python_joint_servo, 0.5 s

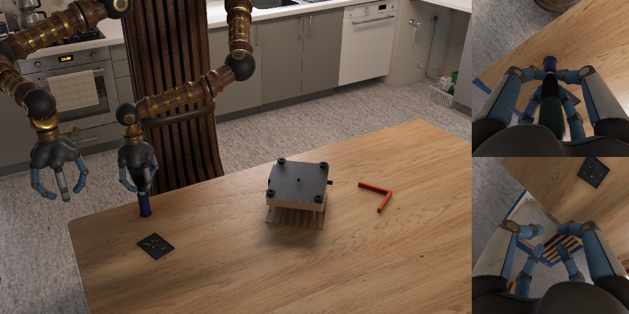R joints 82 78 -94 98 77 -87 18, 596 -590 1056, 0 0 -100, 100 -1 0, 46, tips 0 -33 179, 33 0 179, 0 33 179, -32 0 178. L joints -19 65 -97 77 67 -79 23, 427 -331 890, 0 1 -100, -24 97 1, 33, tips 0 27 179, 26 0 179, 0 -26 179, -26 0 179. Torso joints 487. Base. Camera 1850 -609 1832, -78 36 -51, 44 90 -4
right.servo_j([1.424, 1.360, -1.640, 1.706, 1.351, -1.526, 0.307])
right.gripper.move(0.046)
right.move_thumb(0.000, -0.033, 0.179)
right.move_index(0.033, 0.000, 0.179)
right.move_middle(0.000, 0.033, 0.179)
right.move_ring(-0.032, 0.000, 0.178)
left.servo_j([-0.324, 1.141, -1.689, 1.342, 1.169, -1.376, 0.408])
left.gripper.move(0.033)
left.move_thumb(0.000, 0.027, 0.179)
left.move_index(0.026, 0.000, 0.179)
left.move_middle(0.000, -0.026, 0.179)
left.move_ring(-0.026, 0.000, 0.179)
torso.move(0.487)
base.move(0.000, 0.000, 0.000)

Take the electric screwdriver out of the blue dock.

right.move_thumb(0.000, -0.033, 0.178)
right.move_middle(0.000, 0.033, 0.178)
left.servo_j([-0.324, 1.139, -1.690, 1.342, 1.167, -1.374, 0.409])
left.gripper.move(0.011)
left.move_thumb(0.000, 0.007, 0.168)
left.move_index(-0.001, 0.000, 0.163)
left.move_middle(0.000, 0.003, 0.163)
left.move_ring(0.003, 0.000, 0.163)
